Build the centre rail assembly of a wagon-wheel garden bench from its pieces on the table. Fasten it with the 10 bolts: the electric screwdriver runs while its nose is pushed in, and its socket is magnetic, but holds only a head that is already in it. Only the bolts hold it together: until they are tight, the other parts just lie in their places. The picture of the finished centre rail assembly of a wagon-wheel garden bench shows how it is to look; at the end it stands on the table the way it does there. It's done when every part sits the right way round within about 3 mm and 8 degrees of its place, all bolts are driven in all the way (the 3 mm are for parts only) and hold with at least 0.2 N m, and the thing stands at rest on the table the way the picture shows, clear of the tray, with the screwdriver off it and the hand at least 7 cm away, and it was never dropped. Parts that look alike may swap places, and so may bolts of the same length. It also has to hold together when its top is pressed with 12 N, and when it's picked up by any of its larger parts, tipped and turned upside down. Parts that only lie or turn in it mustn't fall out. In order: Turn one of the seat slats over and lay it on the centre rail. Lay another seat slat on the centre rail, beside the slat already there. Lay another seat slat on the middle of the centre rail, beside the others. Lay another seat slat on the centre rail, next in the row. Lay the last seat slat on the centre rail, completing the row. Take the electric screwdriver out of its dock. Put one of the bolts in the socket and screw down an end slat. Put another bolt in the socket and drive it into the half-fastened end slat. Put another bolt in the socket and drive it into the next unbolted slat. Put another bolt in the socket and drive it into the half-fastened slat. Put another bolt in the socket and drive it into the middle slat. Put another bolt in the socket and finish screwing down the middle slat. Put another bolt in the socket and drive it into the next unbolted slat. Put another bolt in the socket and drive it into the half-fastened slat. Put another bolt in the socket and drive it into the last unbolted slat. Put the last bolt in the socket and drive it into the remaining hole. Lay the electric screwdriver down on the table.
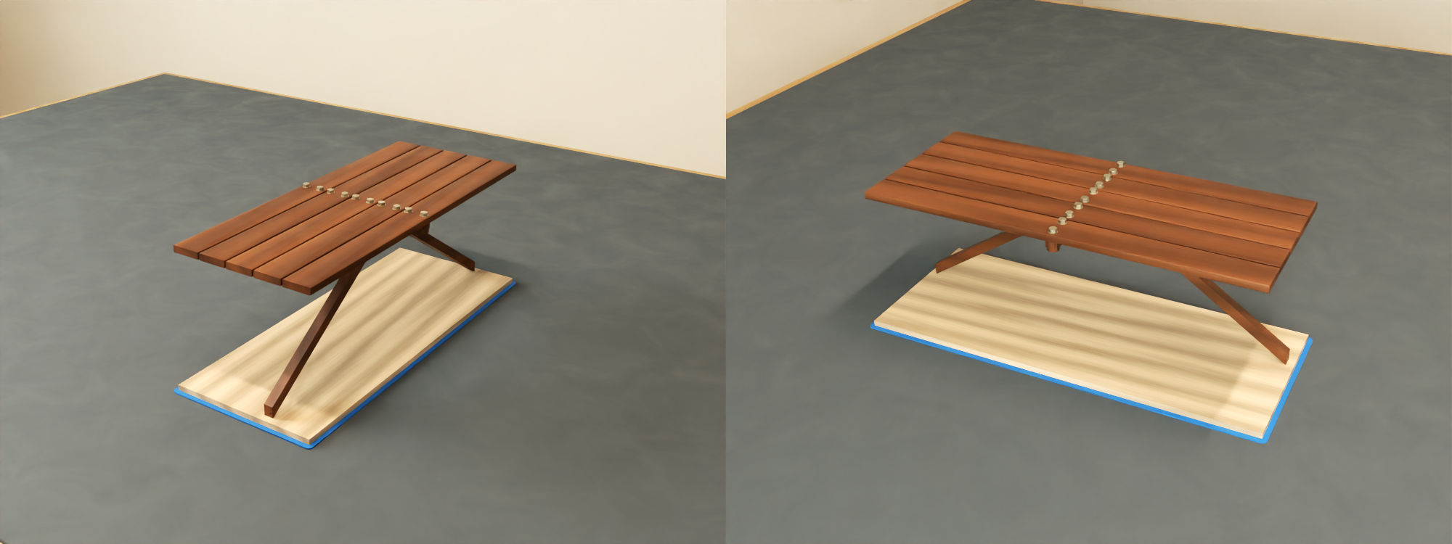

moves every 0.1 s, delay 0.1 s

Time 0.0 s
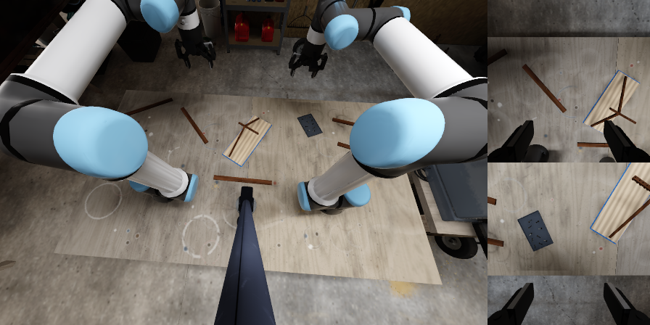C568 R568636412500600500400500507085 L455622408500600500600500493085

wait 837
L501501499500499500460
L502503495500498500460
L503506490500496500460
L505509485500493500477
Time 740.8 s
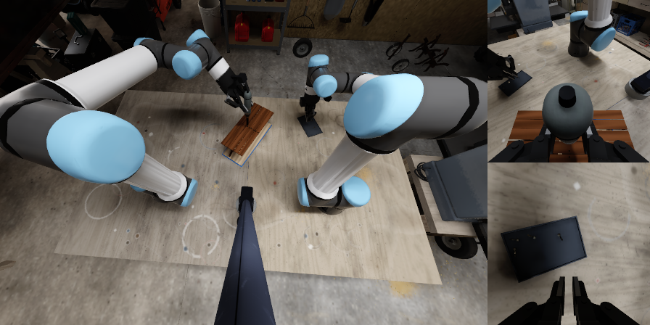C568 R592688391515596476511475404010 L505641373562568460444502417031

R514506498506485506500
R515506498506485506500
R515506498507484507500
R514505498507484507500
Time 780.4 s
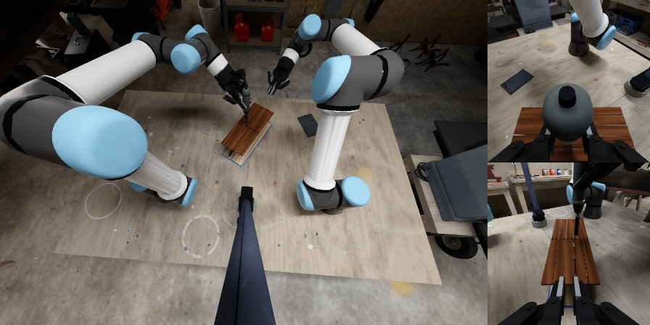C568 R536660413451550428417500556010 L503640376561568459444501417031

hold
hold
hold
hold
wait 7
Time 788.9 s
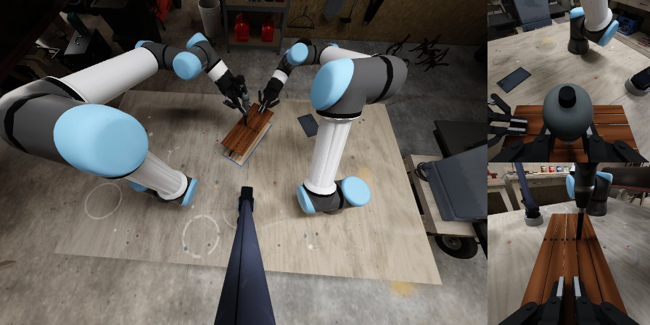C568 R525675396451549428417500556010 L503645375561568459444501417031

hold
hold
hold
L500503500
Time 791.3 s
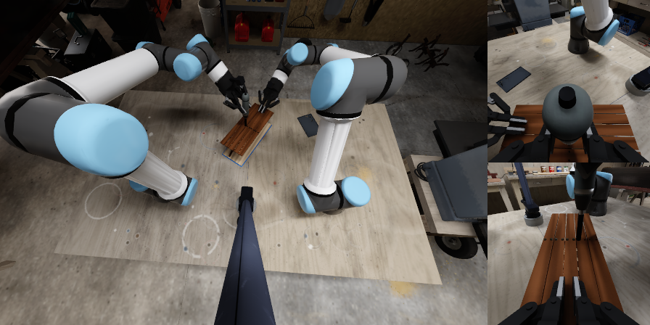C568 R525675396451549428417500556010 L503646375561568459444500417031

hold
hold
hold
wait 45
L500502500
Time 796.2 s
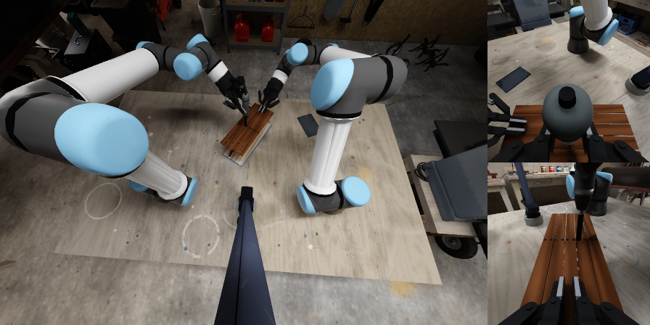C568 R525675396451549428417500556010 L503646375561568459444501417031

L500500500
L500498500
L500497500
L500495500
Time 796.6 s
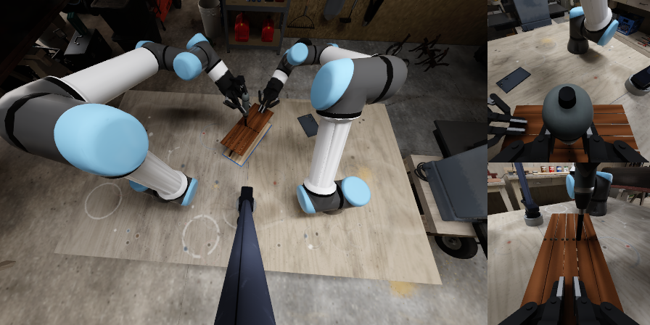C568 R525675396451549428417500556010 L503645374561568459444501417031

L500493500
L500490500
L500491500
R501501501 L500493500
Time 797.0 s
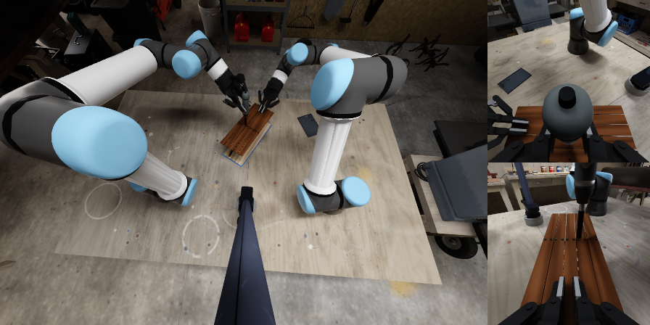C568 R525675396451549428417500556010 L503643374561568459444501417031

R502497504500500500500
R505491507
R507486510
R511486513501500500500
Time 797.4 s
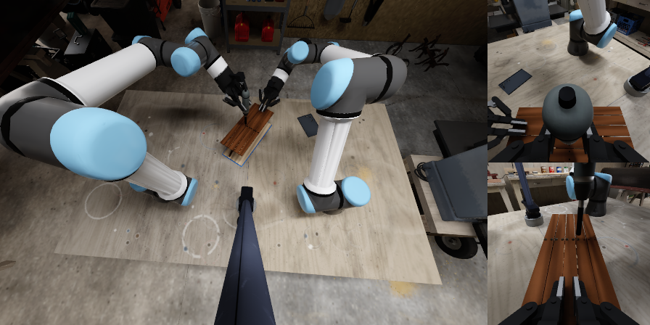C568 R526673398451549428417500556010 L503642374561568459444501417031

R517488514503499498500
R523492511507498496500
R527500506511498495500
R530507503514498493500
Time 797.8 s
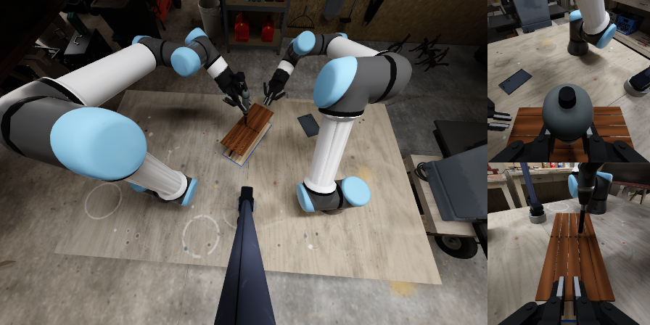C568 R533668403453554430417499555010 L503642374561568459444501417031

R531511501515497492500
R532512501516497492500
R532512501517497492500 L500499500
R532511501517497492500
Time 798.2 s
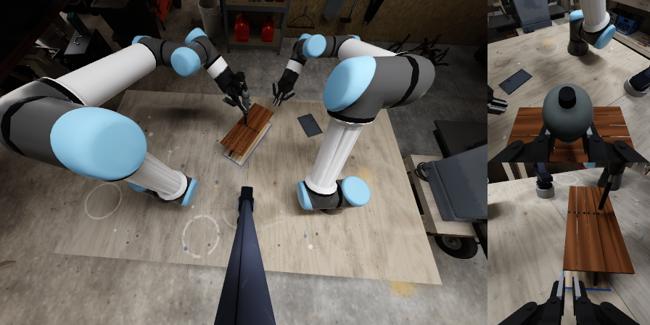C568 R548673404463574444414496551010 L503642374561568459444501417031

R532511501517497491500
R532512501517497491500
R532511501517497491500
R532511501516497492500
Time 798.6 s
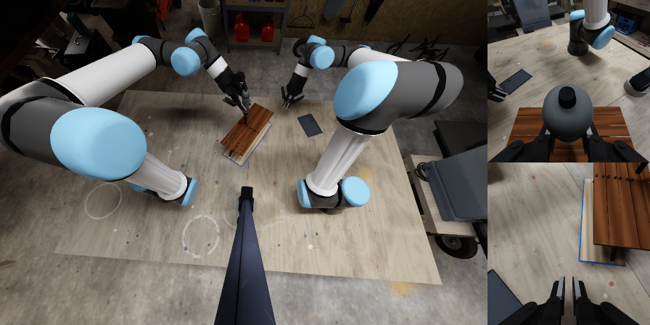C568 R562678405475589463412495546010 L503641374561568459444501417031

R532511501516497492500
R533511501517497491500
R532511501517497491500
R532511501517497491500
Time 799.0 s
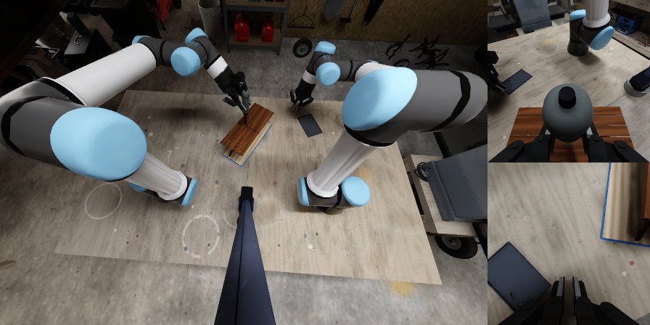C568 R574682405485597481409495542010 L503641374561568459444501417031

R532511501516497491500
R532510500516497492500
R532511501517497492500
R532511501517497491500
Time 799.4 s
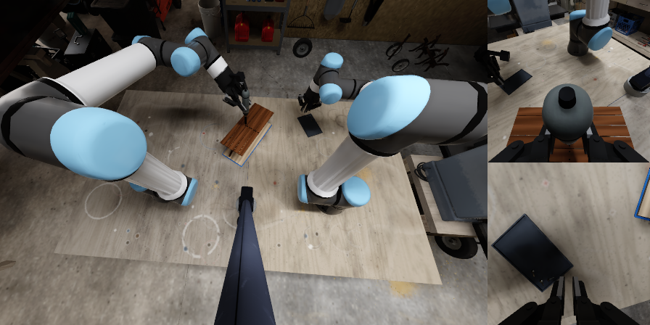C568 R590687406499600507407496536010 L503641374561568459444501417031

R530510501516498492500
R528511500514498493500
R525514500512498493500
R518517500509498494500
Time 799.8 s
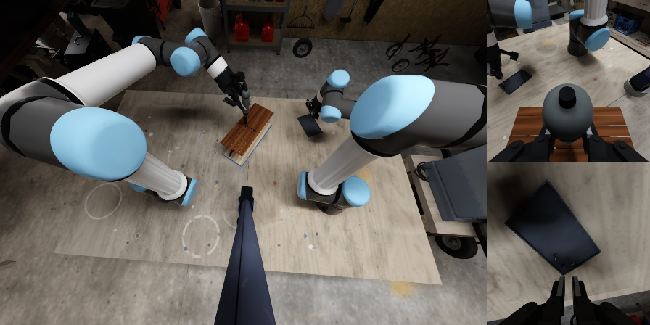C568 R603691406509595528405499533010 L503641374561568459444501417031

R509520500505499497500
R503520500502500499500
R500515500
R499510500
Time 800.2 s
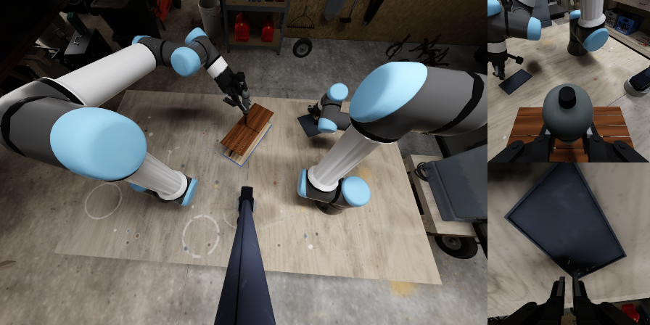C568 R606699406512593535405500532010 L503641374561568459444501417031

hold
R500501500
hold
hold
hold
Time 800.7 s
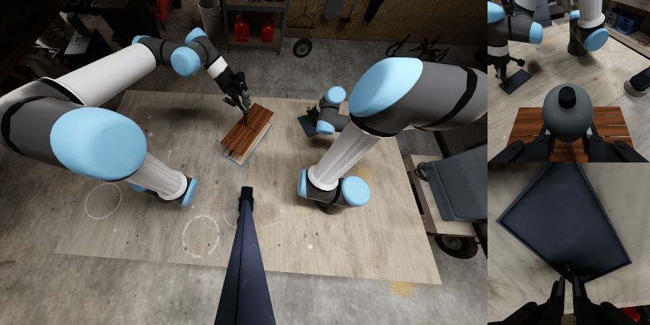C568 R606701406512593535405500532010 L503641374561568459444501417031

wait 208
R500501500500499500500
R500502500500498500500
R500504500500497500500
R500505500500496500500
R499506499
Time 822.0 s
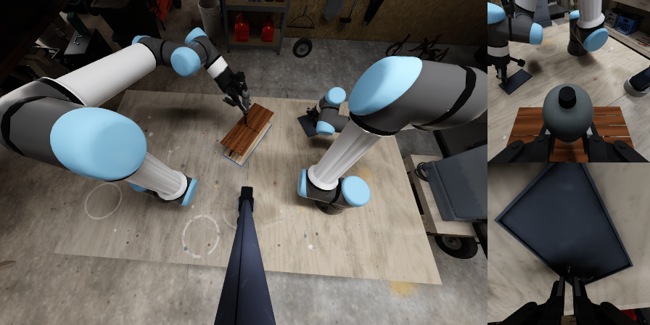C568 R606702406511593535404501527010 L503641374561568459444501417031

R499506500
R500506500
R500505500
R500503500
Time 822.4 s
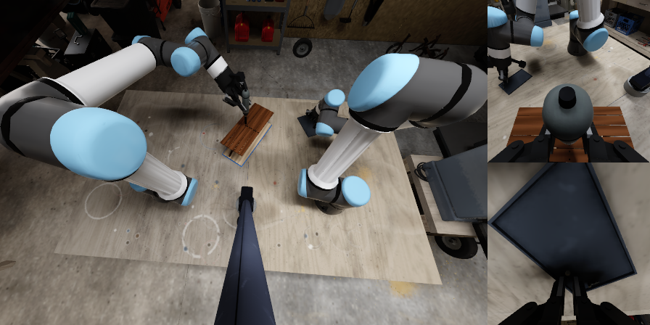C568 R606705406510593535404501527010 L503641374561568459444501417031

R500501500500500500490
hold
hold
hold
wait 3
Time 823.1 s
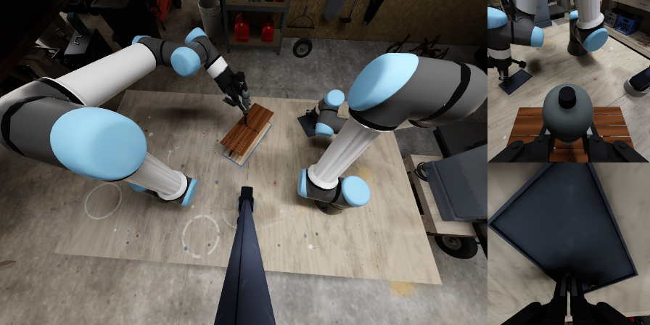C568 R606705406510593535404501527002 L503641374561568459444501417031

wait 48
R500500500
R500497500 L500496500
R500492500 L501492500
R501485500 L508490502501498500500
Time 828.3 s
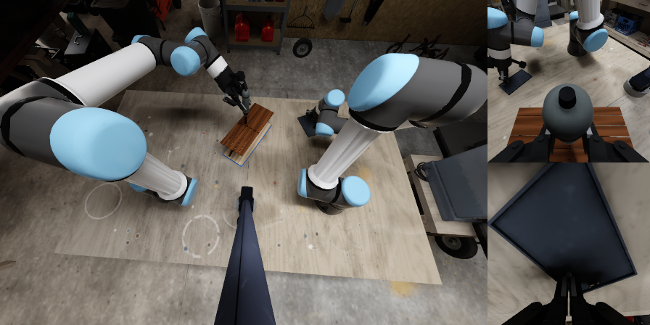C568 R606704406510593535404501527002 L503641374561568459444501417031

R501481499 L517490504501495500500
R501474500 L526491507500492500500
R500468500 L532492508500490500500
R496463499495503504500 L539491510500487499500
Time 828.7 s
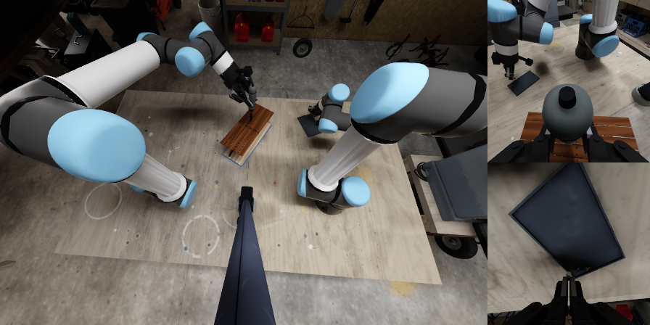C568 R606695406510593536404501527002 L512637376564569465451501413031

R492462496488508510500 L544489511501485499500
R488468494482512516500 L547488512500485499500
R484478492478515520500 L548487514500484498500
R482486491476516521500 L549488513501484498500
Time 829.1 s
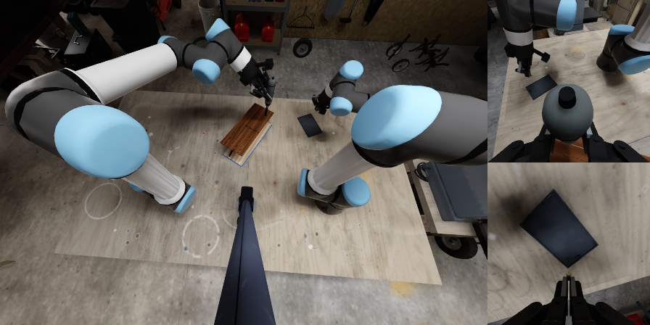C568 R601680403494599513411489544002 L534632382570569480472500404031

R482489491476516521500 L549487511501484499500
R482489492476517522500 L550487511501484499500
R483489493476517523500 L548487512501484498500
R483488494475517523500 L544490511500486498500
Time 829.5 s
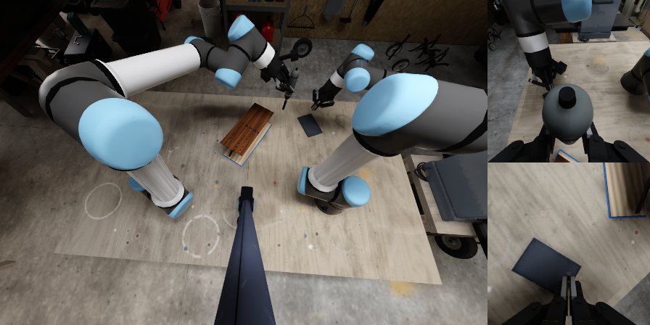C568 R594674400464592485429483569002 L555627387573569497494501400031

R483488494475517523500 L538493509500489498500
R483488494476516522500 L529501507501493499500
R484490494478516521500 L522509507501496499500
R483493494480514519500 L515511506
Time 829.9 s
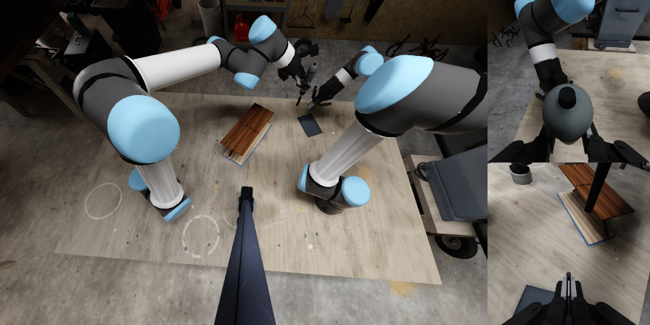C568 R586669397433568471453492588002 L569627390573568505506501400031

R480498494483512516500 L510508503
R480504494489507511500 L505503502
R481509493496503505500 L501501501
R485509494
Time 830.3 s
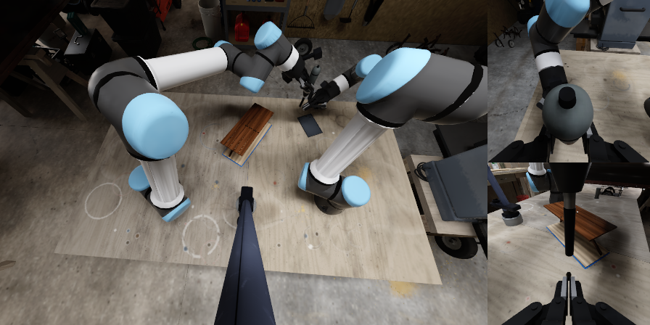C568 R578670394420551469464500593002 L572629391573568505506501400031

R490507496
R495504498
hold
hold
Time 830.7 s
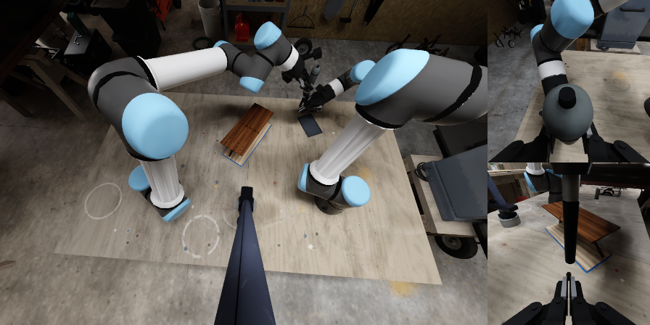C568 R575672393420551470464500593002 L571629391573568505506501400031

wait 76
L501502500
L501506500
L501509499
L501509499
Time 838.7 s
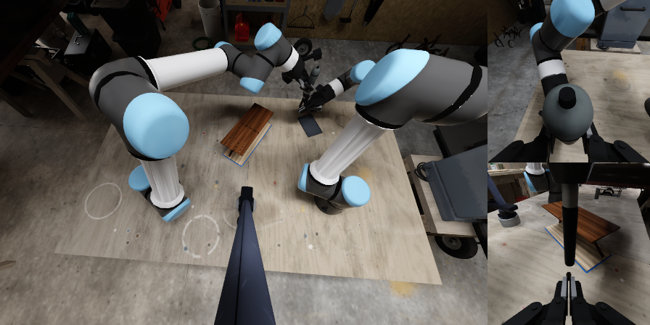C568 R575672393420551470464500593002 L572631391573568505506501400031

L500509500
L500507501
R500499500 L500505500
L500504500
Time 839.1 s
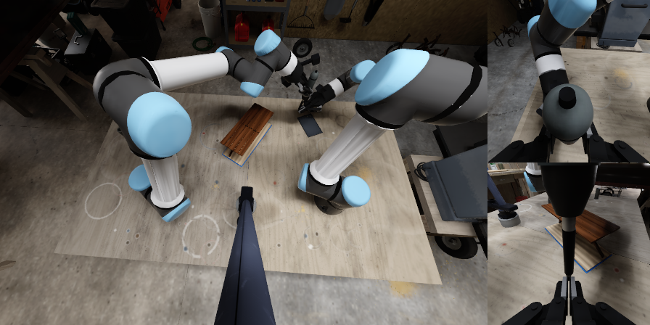C568 R575672393420551470464500593002 L572635391573568505506501400031

L500503500
L500502500
R500500500500498500500 L499501500
R499500501500495500500 L500501500
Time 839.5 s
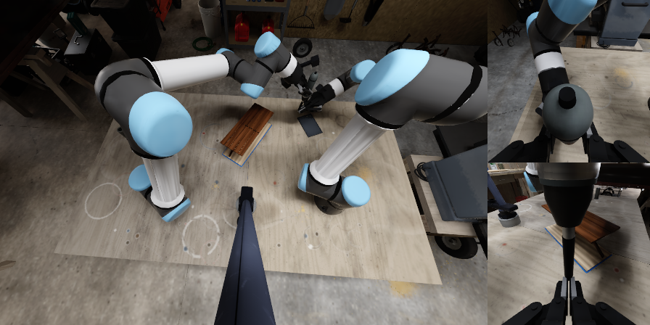C568 R575672393420552469464500593002 L572636391573568505506501400031

R500500500499497500500 L500501500
R500499499499506501500
R500499499500509500500
R500499500500502500500
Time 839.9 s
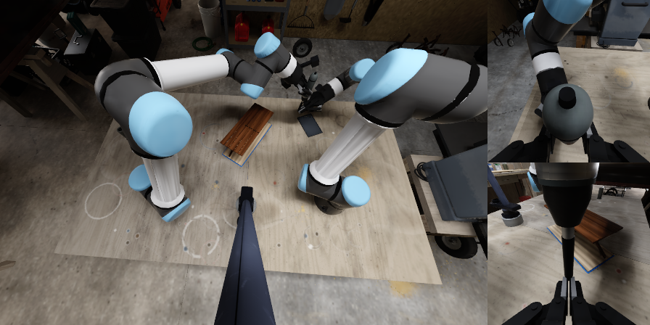C568 R575672393419551471466500594002 L572636391573568505506501400031

R500499501500496500500
hold
L500500500
hold
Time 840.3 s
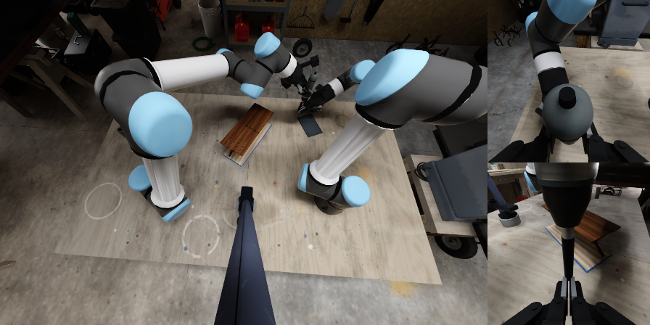C568 R575672393420552469464500593002 L572636391573568506506501400031

R500499500
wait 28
R500500500500500501514
R500500500500500501504
hold
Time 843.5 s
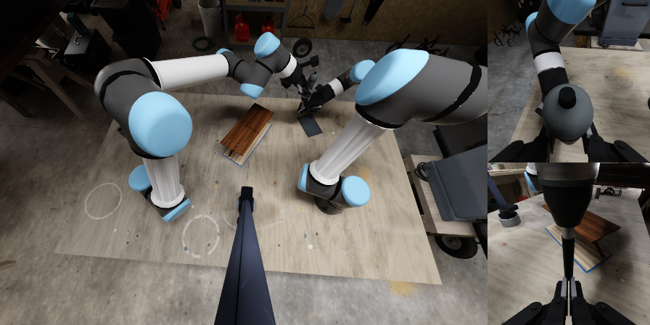C568 R575672393420551469464500593021 L572637391573568505506501400031

hold
R501499500 L500497500
R504498501 L500493500
R507495503500500499500 L497491500
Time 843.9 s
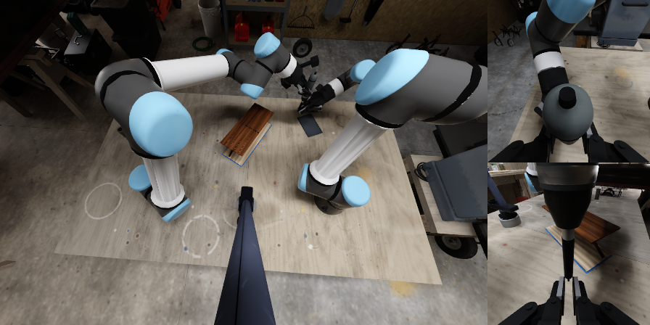C568 R575671393420551469464500593010 L572636391573568505506501400031

R511493505 L490492498500502500500
R512490507500499500500 L482494497500505500500
R506487511500496500500 L474496495500507500500
R496486514500492500500 L468499494500509500500
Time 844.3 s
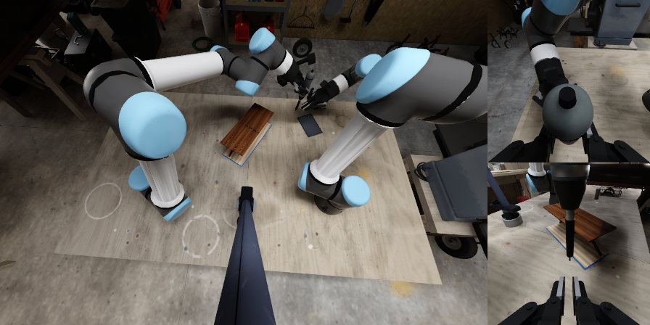C568 R580668396420552468463500593010 L566633390574568502502502400031

R480487517499488501500 L461499492500511500500
R467490518499486501500 L456499491499512501500
R460491519499485501500 L453499491499513501500
R458490519500484501500 L452500491499514501500
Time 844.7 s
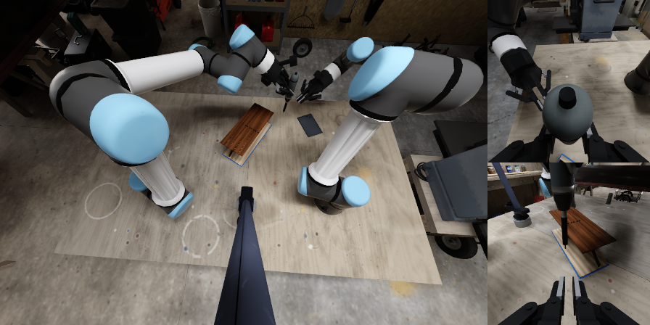C568 R570663403427551455447500585010 L549633387573568491486502401031

R457491519500484501500 L451500491499514500500
R458491519499484501500 L451499491499514500500
R460491518499485502500 L451499491499514501500
R463492516499486502500 L452499490500513502500
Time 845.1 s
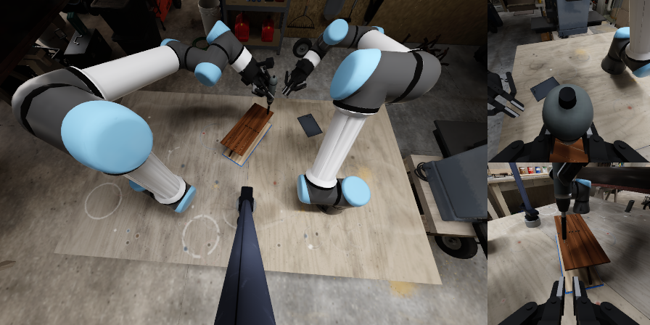C568 R550658413442551437427500568010 L525634382570567475465502406031

R467495513499488501500 L453499490500513501500
R472499507499491501500 L457500491499513501500
R479505498499494501500 L461501493499512501500
R487510491 L468503494499510501500
